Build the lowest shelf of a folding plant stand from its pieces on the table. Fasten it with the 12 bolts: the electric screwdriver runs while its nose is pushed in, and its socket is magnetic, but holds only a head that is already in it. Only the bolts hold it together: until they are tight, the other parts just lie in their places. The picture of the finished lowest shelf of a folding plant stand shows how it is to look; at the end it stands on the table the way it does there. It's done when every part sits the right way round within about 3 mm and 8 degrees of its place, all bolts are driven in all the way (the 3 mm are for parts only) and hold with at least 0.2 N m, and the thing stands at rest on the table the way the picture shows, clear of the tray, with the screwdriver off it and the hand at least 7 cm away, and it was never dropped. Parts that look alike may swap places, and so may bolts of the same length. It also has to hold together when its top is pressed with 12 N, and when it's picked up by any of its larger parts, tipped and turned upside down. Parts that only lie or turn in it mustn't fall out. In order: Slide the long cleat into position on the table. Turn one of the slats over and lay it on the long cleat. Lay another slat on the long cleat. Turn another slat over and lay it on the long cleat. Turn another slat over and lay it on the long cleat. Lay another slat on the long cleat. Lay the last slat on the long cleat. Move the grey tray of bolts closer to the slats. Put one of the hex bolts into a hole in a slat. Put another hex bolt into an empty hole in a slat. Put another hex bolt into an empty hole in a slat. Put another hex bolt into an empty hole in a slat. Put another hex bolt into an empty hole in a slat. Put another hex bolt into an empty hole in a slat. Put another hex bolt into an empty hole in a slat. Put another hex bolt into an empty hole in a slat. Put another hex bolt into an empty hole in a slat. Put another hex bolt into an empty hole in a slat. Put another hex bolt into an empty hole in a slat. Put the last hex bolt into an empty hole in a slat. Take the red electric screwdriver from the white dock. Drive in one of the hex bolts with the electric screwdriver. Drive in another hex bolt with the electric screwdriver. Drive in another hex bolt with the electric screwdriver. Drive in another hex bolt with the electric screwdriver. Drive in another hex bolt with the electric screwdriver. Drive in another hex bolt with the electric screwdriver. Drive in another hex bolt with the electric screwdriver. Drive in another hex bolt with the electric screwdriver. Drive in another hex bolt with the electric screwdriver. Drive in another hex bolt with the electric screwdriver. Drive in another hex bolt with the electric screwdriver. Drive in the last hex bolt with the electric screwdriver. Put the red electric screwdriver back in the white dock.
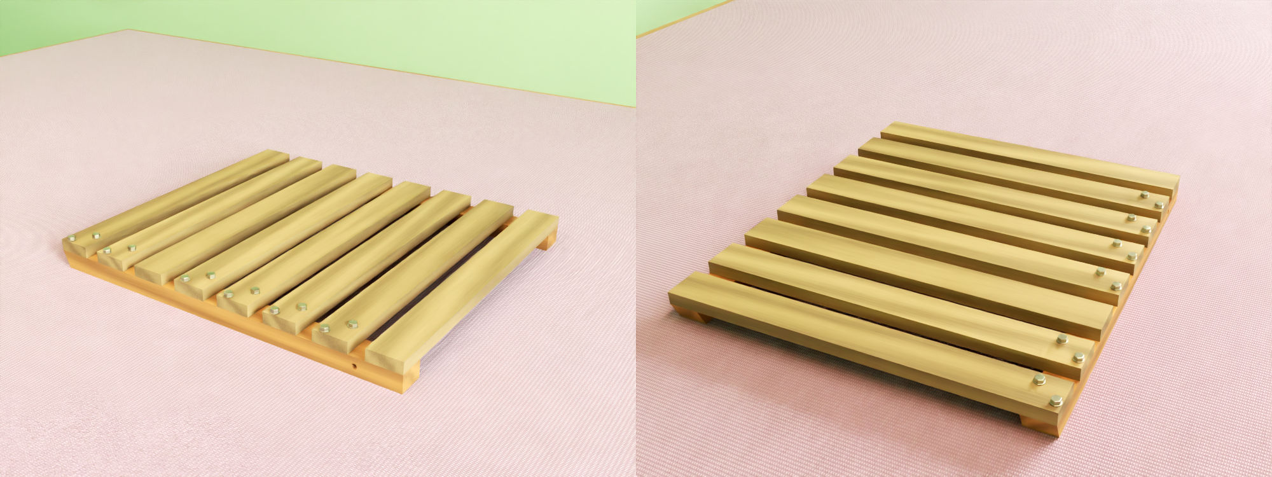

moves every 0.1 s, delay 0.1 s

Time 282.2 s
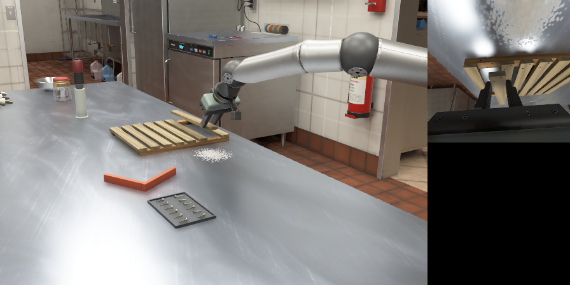C517 R492599611463576554415495448026e582532524

R500511513500502500500
R500514506
R501514502
R501509499
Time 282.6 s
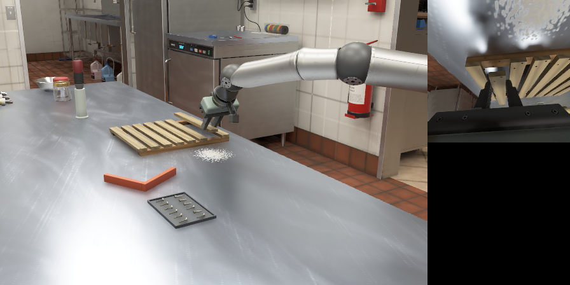C517 R492603617465576555413495451026e582538531

hold
R500500500
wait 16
R501502500
R501504500
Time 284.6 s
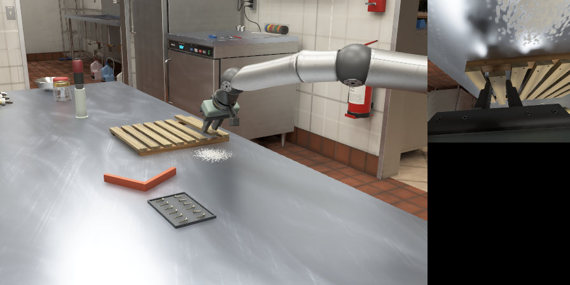C517 R492605616465576555413495451026e582539531

R500505500e499506500
R499504501
R500503501
R501503500
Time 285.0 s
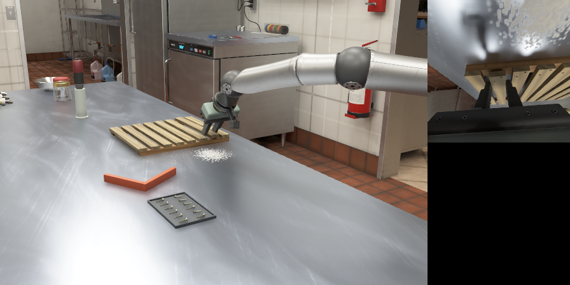C517 R492607617465576555413495451026e582541531

R501504500499500500500
R500503500
R500502500
R500502500
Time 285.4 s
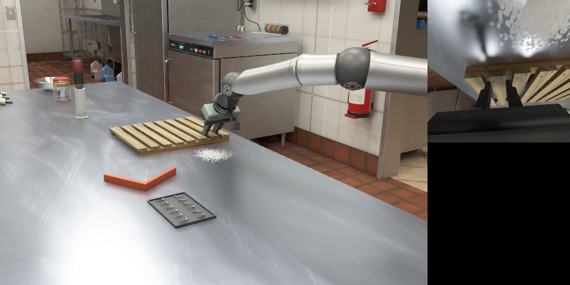C517 R492608617464576554413494451026e582541531

hold
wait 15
R501501500500500500514
hold
hold
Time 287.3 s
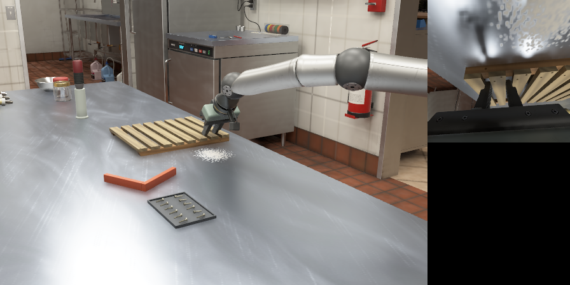C517 R492609617464576555413494451026e582541531

hold
R501501500500500500504
R500501501500500500491
hold
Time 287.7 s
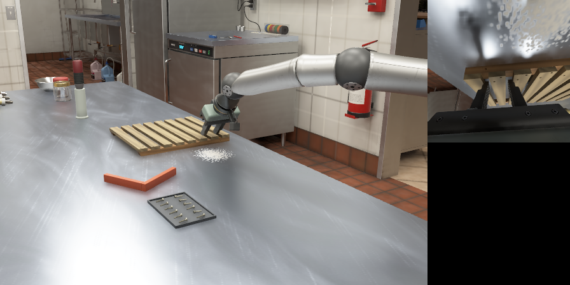C517 R492609617464576554413494451030e582541531

hold
R500496500
R500489499
R500481499
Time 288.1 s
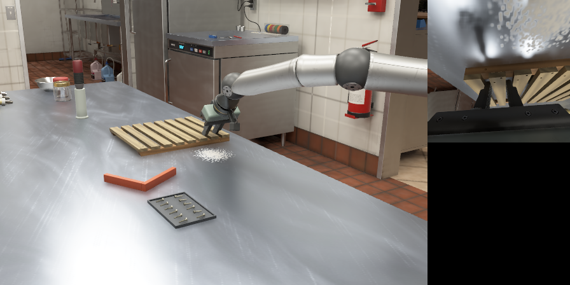C517 R492609617464576554413494451027e582541531

R500475499500500500505
R500475500
R499477500500500500497
R499485501
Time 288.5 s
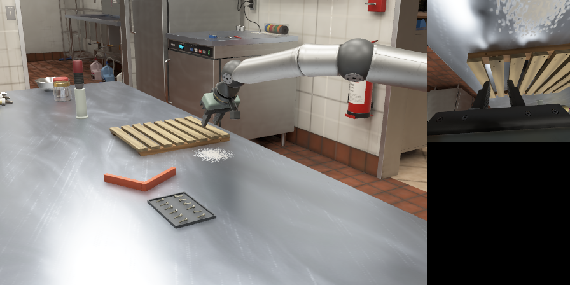C517 R492599616464576554413494450032e583535531

R500493500
hold
hold
hold
hold
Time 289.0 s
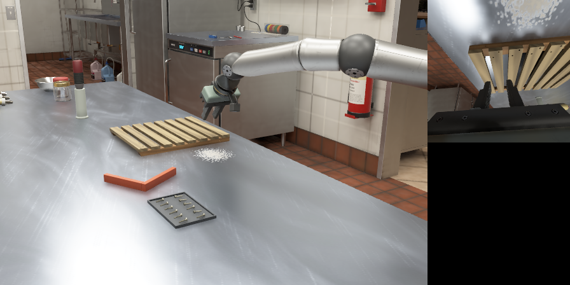C517 R492595617464576554413494450029e583534531

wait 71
B500494500
B500482500
B500468500
B500455500
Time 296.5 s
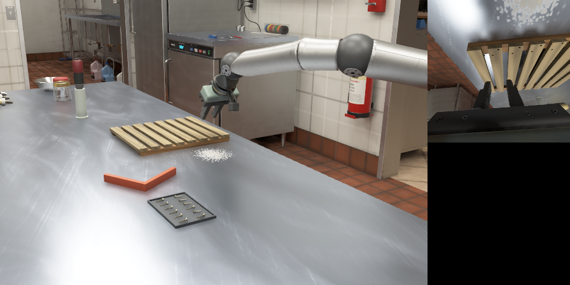C517 R491594618464576555413494450029e582534533

B500447501
B500442501
B500442501
B501445500
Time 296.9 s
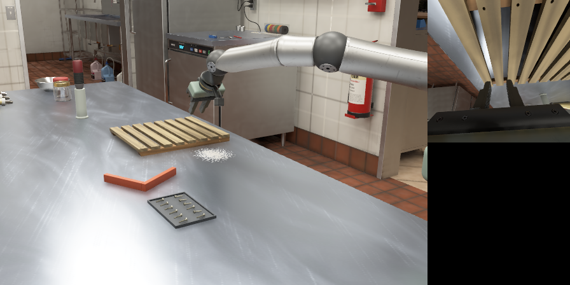C517 R479595639464576554413494450029e570534553

B501453500
B500464500
B500477500
hold
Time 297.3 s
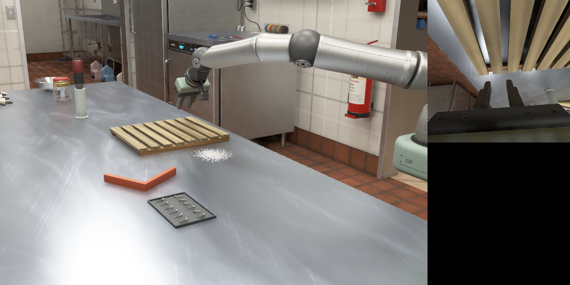C517 R469595657464576554413494450029e560534571

hold
hold
hold
hold
